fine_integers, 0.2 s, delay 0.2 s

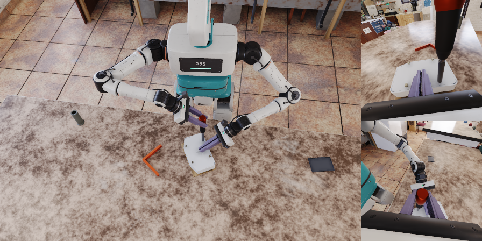R 366 33 1020, -3 72 -69, 100 3 0, 35. L 422 22 833, 36 -77 -52, -91 -42 0, 4. Base. Camera 1091 85 2176, -53 -12 -84, -11 99 -7
36649,3261,102021,-17147,-17664,-7274,3454,42200,2250,83326,19909,-12682,11185,448,0,0,0

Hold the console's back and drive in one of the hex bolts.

36743,3226,101394,-17157,-17679,-7226,2461,42179,2348,82841,20015,-12728,11030,724,1,3,2
